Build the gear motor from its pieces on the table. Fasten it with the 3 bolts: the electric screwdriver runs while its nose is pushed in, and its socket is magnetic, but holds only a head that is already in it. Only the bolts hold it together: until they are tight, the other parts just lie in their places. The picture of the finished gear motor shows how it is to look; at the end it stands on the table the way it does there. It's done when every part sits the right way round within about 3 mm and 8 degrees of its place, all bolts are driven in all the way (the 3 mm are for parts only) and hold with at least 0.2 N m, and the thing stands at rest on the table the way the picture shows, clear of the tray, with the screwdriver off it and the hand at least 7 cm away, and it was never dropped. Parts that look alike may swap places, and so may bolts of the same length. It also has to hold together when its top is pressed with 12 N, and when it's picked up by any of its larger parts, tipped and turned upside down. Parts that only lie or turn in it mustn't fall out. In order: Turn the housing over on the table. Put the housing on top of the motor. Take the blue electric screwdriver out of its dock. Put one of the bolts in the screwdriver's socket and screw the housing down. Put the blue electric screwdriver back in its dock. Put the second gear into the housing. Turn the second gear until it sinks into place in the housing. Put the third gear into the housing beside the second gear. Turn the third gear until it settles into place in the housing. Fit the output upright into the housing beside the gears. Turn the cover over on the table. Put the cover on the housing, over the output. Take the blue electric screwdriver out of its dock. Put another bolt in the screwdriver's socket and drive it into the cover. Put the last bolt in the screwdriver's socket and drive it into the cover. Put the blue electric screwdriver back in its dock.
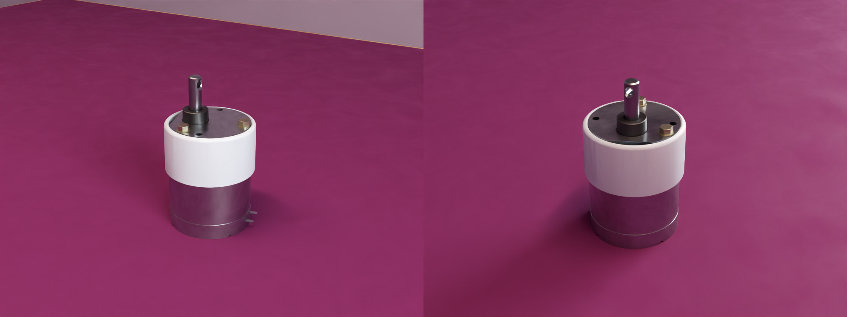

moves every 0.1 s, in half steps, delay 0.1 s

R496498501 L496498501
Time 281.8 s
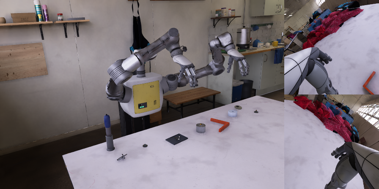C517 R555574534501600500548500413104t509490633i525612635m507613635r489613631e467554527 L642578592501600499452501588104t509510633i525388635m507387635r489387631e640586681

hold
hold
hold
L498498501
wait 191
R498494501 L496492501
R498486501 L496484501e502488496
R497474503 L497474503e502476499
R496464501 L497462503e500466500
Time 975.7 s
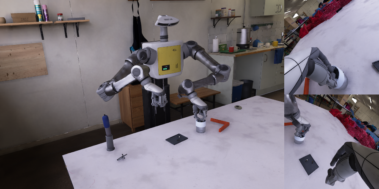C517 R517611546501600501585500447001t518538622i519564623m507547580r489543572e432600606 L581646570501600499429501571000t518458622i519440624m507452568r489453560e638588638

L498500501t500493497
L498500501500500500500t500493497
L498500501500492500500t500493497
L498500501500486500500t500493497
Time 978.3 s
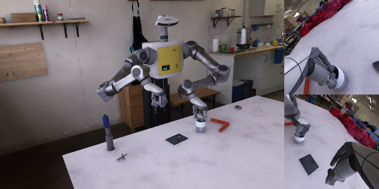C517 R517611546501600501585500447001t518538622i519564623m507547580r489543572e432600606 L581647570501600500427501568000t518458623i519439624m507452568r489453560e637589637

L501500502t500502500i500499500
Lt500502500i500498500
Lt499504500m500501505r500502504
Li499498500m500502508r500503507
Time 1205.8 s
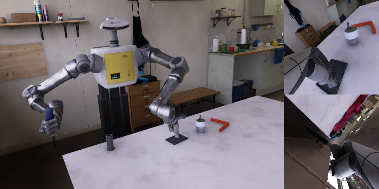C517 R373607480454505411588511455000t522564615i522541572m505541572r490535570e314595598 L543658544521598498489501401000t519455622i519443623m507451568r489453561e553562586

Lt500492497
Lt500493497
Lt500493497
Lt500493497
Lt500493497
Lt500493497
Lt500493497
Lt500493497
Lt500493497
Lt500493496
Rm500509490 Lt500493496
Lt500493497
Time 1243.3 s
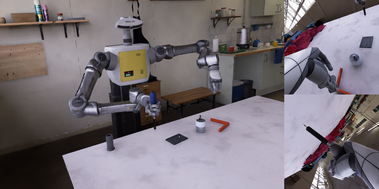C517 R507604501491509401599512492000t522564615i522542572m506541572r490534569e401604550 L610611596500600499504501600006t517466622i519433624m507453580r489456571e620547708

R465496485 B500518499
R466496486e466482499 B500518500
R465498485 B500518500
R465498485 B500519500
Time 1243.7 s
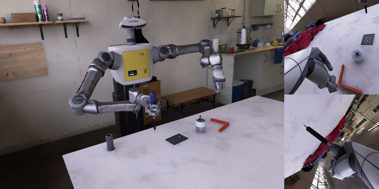C517 R506604502491509401599512492000t522564615i522542572m506541572r490534569e400602554 L617611599500600499504501600006t517466622i519433624m507453580r489456571e627547711

R465498485m500508490 B500519500
R465496485i501505489 B500518500
R466498486 B501517500
R466498486 B501518500
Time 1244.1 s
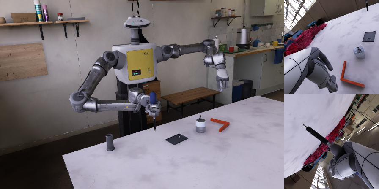C517 R506604502491509401599512492000t522564615i522542572m506541572r490534569e400599559 L624611603500600499504501600006t517466622i519433624m507453580r489456571e634547715

R466498484 B500518500
R469496487 B500517500
R468496489e474480503 B500517500
R469496487 B500516500
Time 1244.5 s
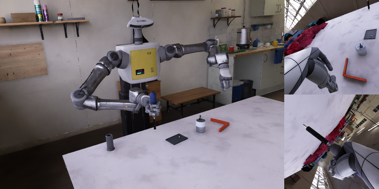C517 R507604502491509401599512492000t522564615i522542572m506541572r490534569e400597564 L630611606500600499504501600006t517466622i519433624m507453580r489456571e640547718

R469498484 B500516500
R470498488 B500515500
R470498488m501508490 B500515500
R474498490 B500514500
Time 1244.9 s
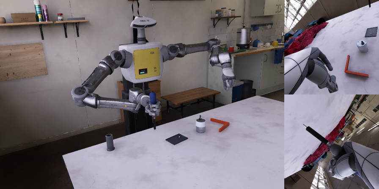C517 R506604502491509401599512492000t522564615i522542572m506541572r490534569e401593568 L636611609500600499504501600006t517466622i519433624m507453580r489456571e646547721

R474498490 B500514500
R474498490 B500513500
R477498490 B500512500
R478498492 B501511500
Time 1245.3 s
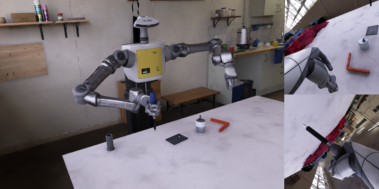C517 R506604502491509401599512492000t522564615i522542572m506541572r490534569e402591572 L641611611500600499504501600006t517466622i519433624m507453580r489456571e651547723

R478498492m500508490 B501510500
R481496492 B500510500
R484496493 B500509500
R485496497 B500508499
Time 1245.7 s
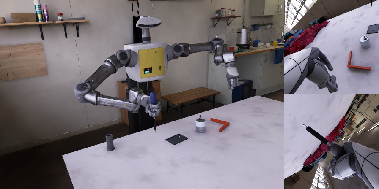C517 R507604501491509401599512492000t522564615i522542572m506541572r490534569e403590575 L644611613500600499504501600006t517466622i519433624m507453580r489456571e655547725

R486498496m499508491e493490501 B500507500
R486498496 B500506500
R489496496i500505489 B500505500
R492498499 B500504500
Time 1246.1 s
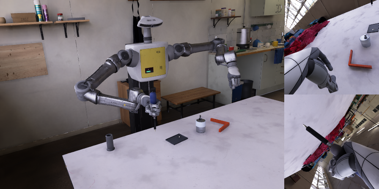C517 R507604502491509401599512492000t522564615i522542572m506541572r490534569e404588578 L647611614500600499504501600006t517466622i519433624m507453580r489456571e658547727

R492498499m500508490 B500503500
hold
B500501500
hold
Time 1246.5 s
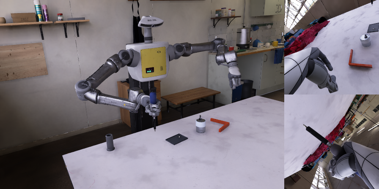C517 R506604502491509401599512492000t522564615i522542572m506541572r490534569e404588579 L648611615500600499504501600006t517466622i519433624m507453580r489456571e659547727

hold
hold
hold
hold
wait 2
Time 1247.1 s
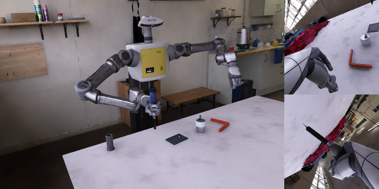C517 R507604502491509401599512492000t522564615i522542572m506541572r490534569e404588579 L648611615500600499504501600006t517466622i519433624m507453580r489456571e659547727

hold
hold
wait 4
R500498503
R508496507 L492504496500498503500
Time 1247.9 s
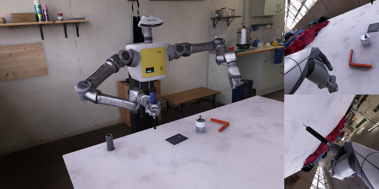C517 R507604502491509401599512492000t522564615i522542572m506541572r490534569e404588579 L648611615500600499504501600006t517466622i519433624m507453580r489456571e659547727

R518496513502498499500m501508489 L482512491499496508500
R536496522502496499500r499512490 L472522481500494516500
R552496533 L462532472499490524500
R568496543501494502500 L450542460499488531500
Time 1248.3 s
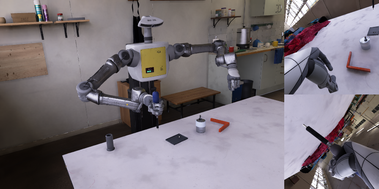C517 R512604505492509401599512493000t522564615i522542572m506541572r490535569e406589578 L643614612492600499501501600006t517466622i519433624m507453580r489456571e660551725

R577496548501492502500 L442548454499486537500
R581496550502492499500e562528475 L437552450497486538500
R583496552502492499500i501505489m500508489r498512489 L436554452496484539500
R581496553502492499500 L434554450494484538500
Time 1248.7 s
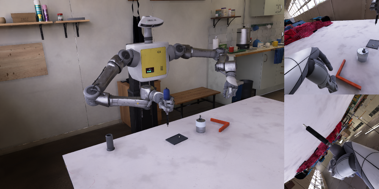C517 R528603514497508400599512498000t522564615i522542572m506541572r490535569e417595574 L631624602467594496491501600006t517466622i519433624m507453580r489456571e660566717

R582498554502492499500 L431554450493484536500
R581500553502492499500e576526485 L431554450492484538500
R580496551502492499500m499508489 L433554451492484538500
R580494551503492500500 L434556453490484536500
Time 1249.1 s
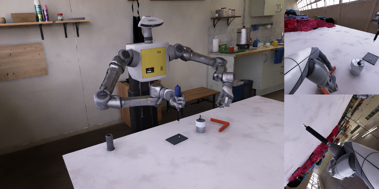C517 R546604525502508400599512503000t522564615i522542572m506541572r490535569e432602571 L617635590443581488479501598006t517466622i519433624m507453580r489456571e656585709

R581494553503492500500 L434554456490484536500
R580496551502492499500e580516495 L439548462489484532500
R577498551502492499500r499512488 L448542467490486526500
R569498545503492500500 L463530476492490519500
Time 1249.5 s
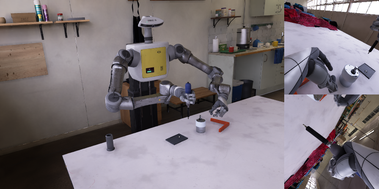C517 R563603535507509401599512508000t522564615i522542572m506541572r490535569e449607569 L603645581427564476469500595006t517466622i519433624m507453580r489456571e647604704

R561498541503492500500 L476518483494494512500
R553496534 L487506493
R549496532500494500500 L494502499498498501500
R544498529e545500502
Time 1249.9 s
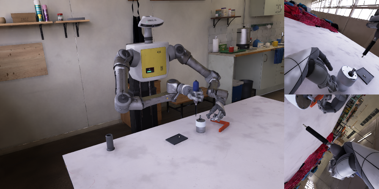C517 R576603543511509401599512512000t522564615i522542572m506541572r490534569e462609570 L599649577423558472466500594006t517466622i519433624m507453580r489456571e641612703

R538502526502496499500m500508490
R530512522503496500500
R521522517503496500500
R510530510i500505489
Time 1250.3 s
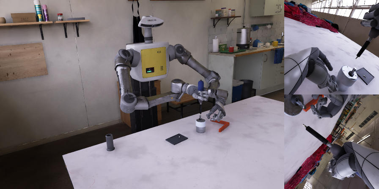C517 R584605548514509401598512515000t522564615i522542572m506541572r490534569e470610572 L599649577423558471466501594006t517466622i519433624m507453580r489456571e641613703

R504530505
R500524503
R497514503
hold
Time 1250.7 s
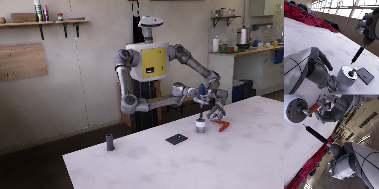C517 R586611549515509401598512516000t522564615i522542572m506541572r490534569e471613574 L599649577423558472466501594006t517466622i519433624m507453580r489456571e641613703

R497500500
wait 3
R497496503
hold
hold
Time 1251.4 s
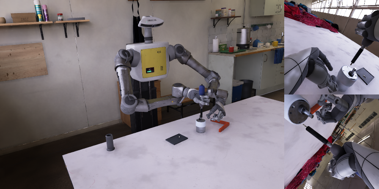C517 R586612549515509402598512516000t522564615i522542572m506541572r490534569e471614574 L599649577423558471466501594006t517466622i519433624m507453580r489456571e641613703

hold
Rm501508490
hold
hold
hold
hold
Rm500508490
hold
hold
hold
Rm499508490
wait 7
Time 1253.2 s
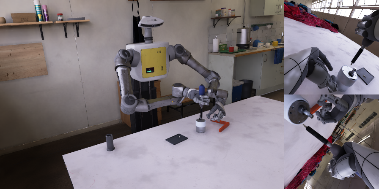C517 R586612549515509402598512516000t522564615i522542572m506541572r490534569e471614574 L599649577423558471466501594006t517466622i519433624m507453580r489456571e641613703

Ri501505489
hold
hold
Rm500508490
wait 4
Rr498512489
hold
hold
hold
Rr499512489
R499500498503500500500
R499502496506500501500
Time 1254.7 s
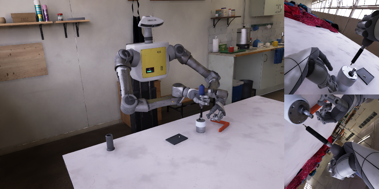C517 R586612549515509402598512516000t522564615i522542572m506541572r490534569e471614574 L599649577423558471466501594006t517466622i519433624m507453580r489456571e641613703

R499506493508500501500
R500508490511500501500m501508490
R501512489513500500500
R503512487513500500500e502490493
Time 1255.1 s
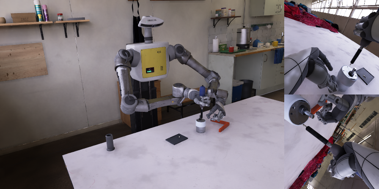C517 R586614547515514402598512516000t522564615i522542572m506541572r490534569e471614574 L599649577423558471466501594006t517466622i519433624m507453580r489456571e641613703

R501512489514500502500
R500508487513500503500
R500506490510500502500i500505490m500508490
R499502493507500499500
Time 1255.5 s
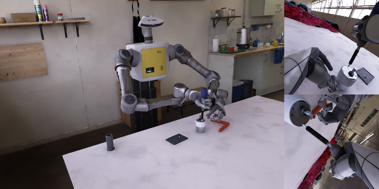C517 R587617544514522403598512517000t522564615i522542572m506541572r490534569e471612573 L599649577423558471466501594006t517466622i519433624m507453580r489456571e641613703

R499500498
Rm499508490
hold
hold
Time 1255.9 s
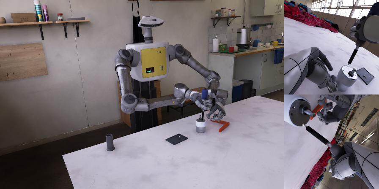C517 R587618543514524404598511517000t523564615i522542572m506541572r490535569e471612573 L599649577423558471466501594006t517466622i519433624m507453580r489456571e641613703

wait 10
Rm500508489
hold
hold
Ri501505489
hold
hold
hold
hold
hold
Ri500505489
hold
hold
hold
Rm501508490
hold
hold
hold
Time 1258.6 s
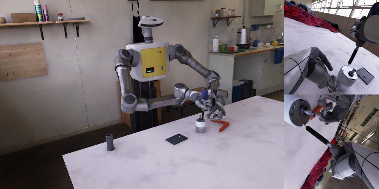C517 R587618543514524404598511517000t522564615i522542572m506541572r490534569e471612573 L599649577423558471466501594006t517466622i519433624m507453580r489456571e641613703

Rm500508490
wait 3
R496498501503500500500
R494502499504500499500m499508490
R493502498
R494502499
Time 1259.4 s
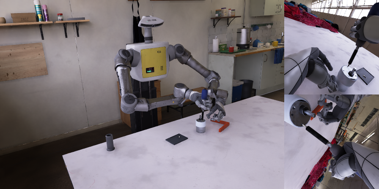C517 R587619543514525404598511518000t522564615i522542572m506541572r490534569e471612573 L599649577423558471466501594006t517466622i519433624m507453580r489456571e641613703

R497500500
hold
R499500498
hold
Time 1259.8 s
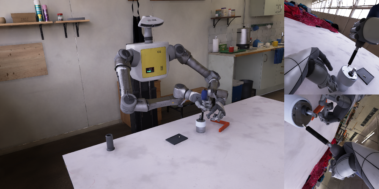C517 R587619543514526404598511518000t522564615i522542572m506541572r490535569e470612573 L599649577423558471466501594006t517466622i519433624m507453580r489456571e641613703

hold
R497500500
Rm500508490
R499498498i501505489
hold
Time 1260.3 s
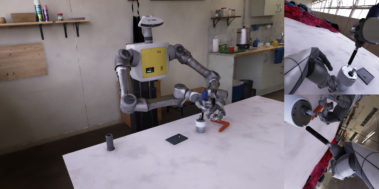C517 R587620542514526405598510518000t522564615i522542572m506541572r490535569e471612573 L599649577423558471466501594006t517466622i519433624m507453580r489456571e641613703

R497498500
hold
R497496500
hold
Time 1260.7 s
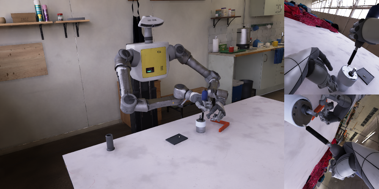C517 R587620542514526405598510518000t523564615i522542572m506541572r490535569e471612573 L599649577423558471466501594006t517466622i519433624m507453580r489456571e641613703

hold
R497496503497500500500
R498494507494500499500
R496494511492500499500m500508490
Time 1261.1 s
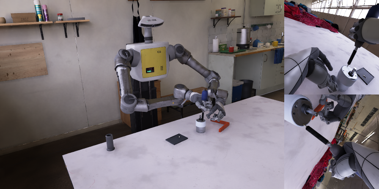C517 R587620542514525404598510517000t523564615i522542572m506541572r490535569e471612573 L599649577423558471466501594006t517466622i519433624m507453580r489456571e641613703

R496494511492500499500
R496494511492500499500
R496492511492500499500
R494494512492500499500
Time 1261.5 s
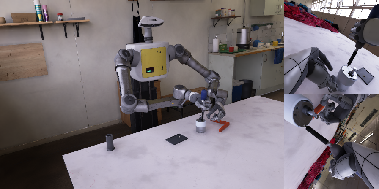C517 R587619544514519403598511517000t523564615i522542572m506541572r490535569e471614575 L599649577423558471466501594006t517466622i519433624m507453580r489456571e641613703

R494494512492500499500
R494494512492500499500
R495496509493500498500
R496498508496500498500
